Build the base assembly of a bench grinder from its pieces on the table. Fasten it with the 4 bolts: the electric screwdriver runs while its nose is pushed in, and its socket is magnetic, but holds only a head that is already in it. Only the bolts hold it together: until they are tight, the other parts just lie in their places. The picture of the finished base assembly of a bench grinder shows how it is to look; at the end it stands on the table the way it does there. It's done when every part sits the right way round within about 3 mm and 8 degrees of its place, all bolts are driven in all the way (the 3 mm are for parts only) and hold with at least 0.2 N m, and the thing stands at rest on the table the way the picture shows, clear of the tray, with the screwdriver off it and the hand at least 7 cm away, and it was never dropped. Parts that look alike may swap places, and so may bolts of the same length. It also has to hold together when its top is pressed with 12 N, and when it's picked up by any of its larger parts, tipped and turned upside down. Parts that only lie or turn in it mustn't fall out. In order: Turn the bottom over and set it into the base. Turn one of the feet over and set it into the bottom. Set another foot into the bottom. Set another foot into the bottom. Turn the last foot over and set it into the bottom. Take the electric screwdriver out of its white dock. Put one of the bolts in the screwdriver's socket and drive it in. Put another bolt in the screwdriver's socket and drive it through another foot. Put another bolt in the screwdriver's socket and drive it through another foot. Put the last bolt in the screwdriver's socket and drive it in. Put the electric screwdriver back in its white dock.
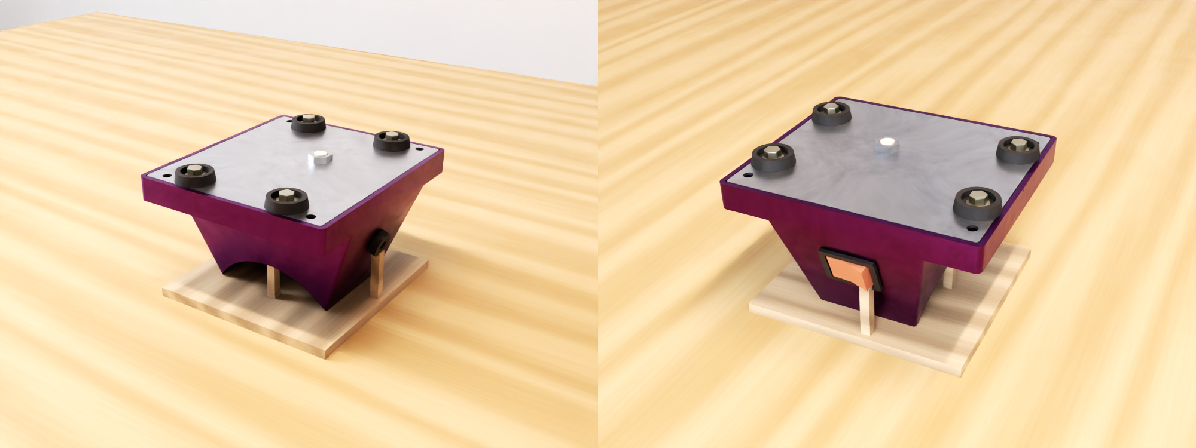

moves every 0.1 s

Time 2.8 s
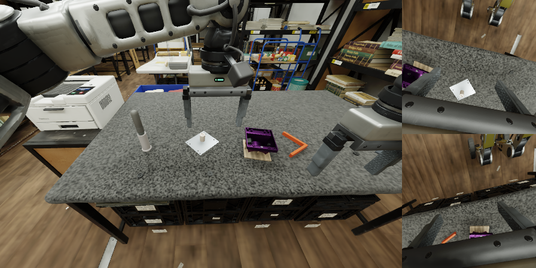C539 R568560291500600500400500497110e623509244 L506552320500600500400500497110e438510300

hold
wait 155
R500502500 L500502500
R500509500e500509500 L500509500e500509500
R500518500e500518500 L500518500e500518500
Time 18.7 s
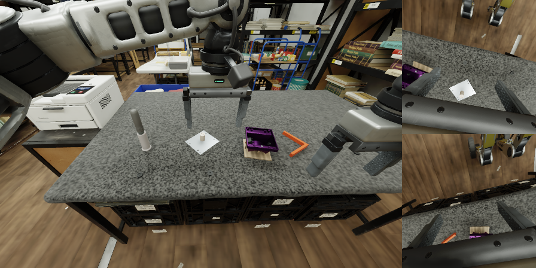C539 R568561291500600500400500497110e623508244 L506552320500600500400500497110e438509300

R500523500e500524500 L500523500e500524500
R500523500e500525500 L500523500e500524500
R500521500e500522500 L500521500e500522499
R500515500 L500515500
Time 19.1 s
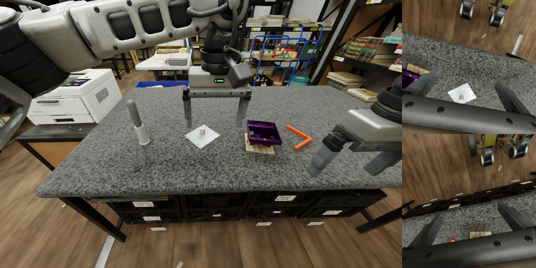C539 R568561291500600499400500497110e623509244 L506552320500600500400500497110e437509300

hold
hold
hold
hold
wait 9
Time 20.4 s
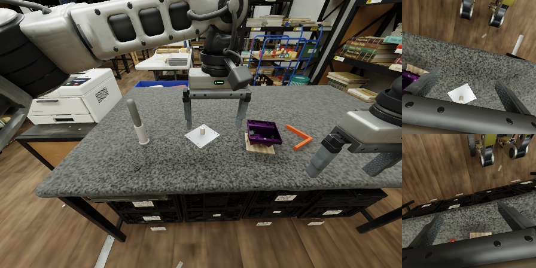C539 R568561291500600500400500497110e623510244 L506553320500600500400500497110e437511300

R501500499 L501500500 B500500495
R503500497500501500500 L505500500500501500500 B500500486
R507500493500503500500 L510500499500503500500 B500500475
R510500490500504500500 L514500498500504500500 B500500465
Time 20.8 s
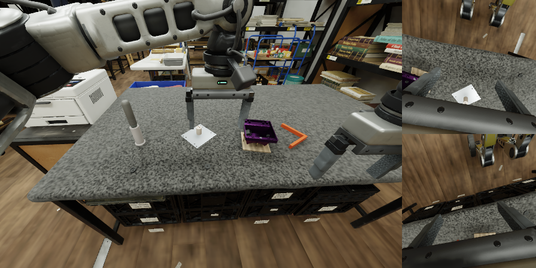C539 R569561290500600499400500498110e624513241 L507553319500600500400500498110e441511301

R511500489500504500500 L515500498500504500500 B500500456
R510500489500504500500 L515500498500504500500 B500500448
R509501490500504500500 L514500498500504500500 B500500441
R509501490500504500500 L513500498500504500500 B500500434
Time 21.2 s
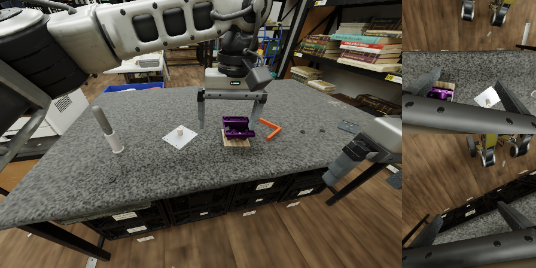C539 R574561285499600500400499505110e627526240 L514553319500600500400500505110e446511300

R508500491499503499500 L511500498500504500500 B500500429
R506500492499503499500 L510500498501503500500 B500500425
R505500494500502500500 L508500498 B500500422
R504500495500502500500e500511498 L506500498500501500500 B500500420
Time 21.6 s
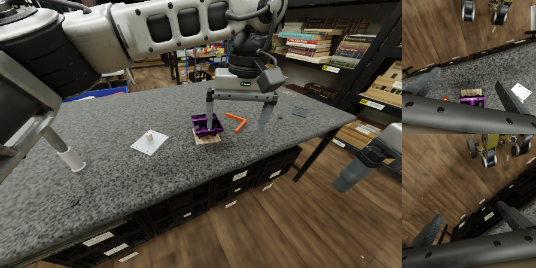C539 R577561282499600500400499510110e627537240 L518553318500600500400500509110e450511300

R503500497 L504500499 B500500420
L501499500500501499500 B500500422
R499499501 L499500500 B500500425
R498500502500499500500 L497500500500499500500 B500500429
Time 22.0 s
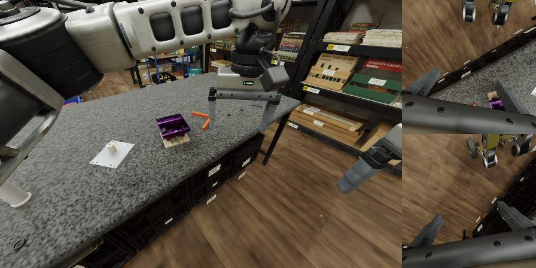C539 R577561281500600499401500511110e627537239 L519553318500600500401500511110e450511300

R497500503 L495500501 B500500434
R496500505500498500500 L493500502500498500500 B500500440
R494500507500497500500 L491501502500497500500 B500500447
R493500508500497500500 L490500502500497500500 B500500455
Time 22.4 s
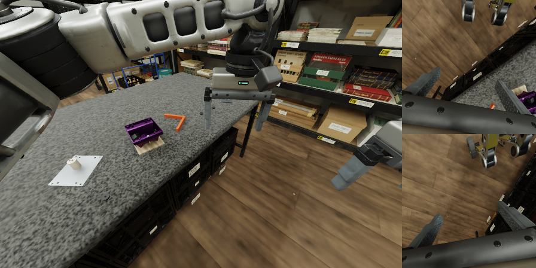C539 R575561283499600499400499508110e627532240 L516553318500600500400500508110e448511300

R492500509500497500500 L488500502500497500500 B500500465
R491500510500496500500 L486500502500496500500 B500500475
R490500511500496500500 L485500502500496500500 B500500484
R489500511500496500500 L485500502500496500500 B501500493
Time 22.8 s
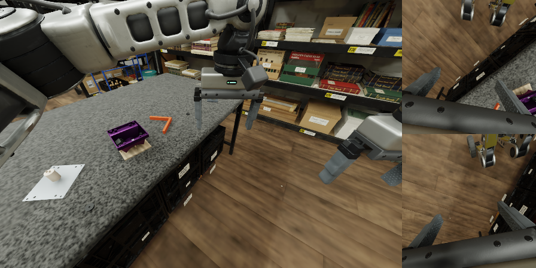C539 R572561288500600499400500502110e626520242 L511553319500600500400500502110e442511301

R490500511500496500500 L486500502500496500500 B508500499
R491499509500496500500 L488500502500496500500 B521500501
R495500506e495485503 L493501502 B535500501
R498501504 L497501502 B546500500
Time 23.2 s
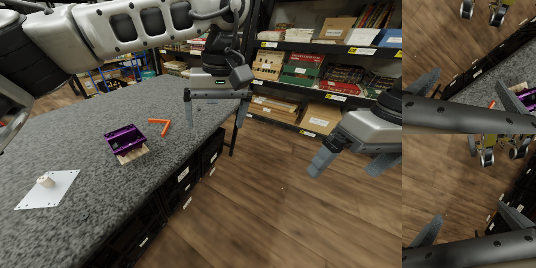C539 R568561291500600499400500497110e623511245 L506553320500600500400500497110e438511301

L499501501 B554500500
B559500500
B561500500
B559500500
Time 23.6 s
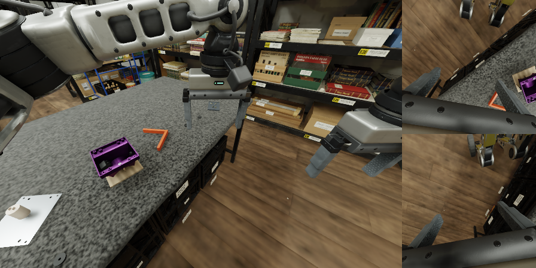C539 R568561291500600499400500497110e623510245 L505553320500600500400500497110e437511300

B554500500
B545500500
B534500500
B520500500
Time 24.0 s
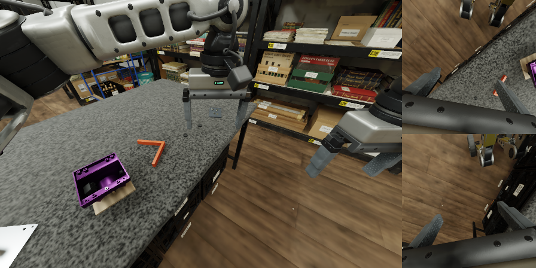C540 R568562291500600499400500497110e623510244 L505553320500600500400500497110e437511300

B507500501
R499499500501499500500 L499499498500499500500 B500500506
R496500502501498500500 L495499499500498500500 B499500515
R493500507500497500500 L489500502500497500500 B500500526
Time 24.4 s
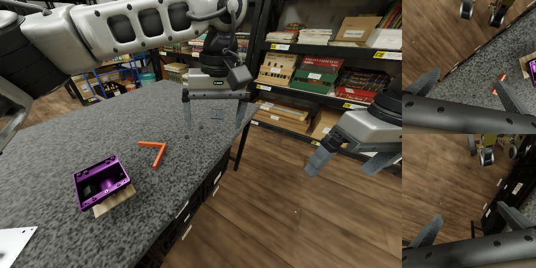C539 R567562292500600500400500496110e622509245 L505553320500600500400500496110e436511301

R490500510500496500500 L485500502500496500500 B501500536
R488500510500496500500 L485500501500496500500 B501500544
R488500509500496500500 L486500500500496500500 B500500552
R489500509500496500500 L486500500500496500500 B500500560
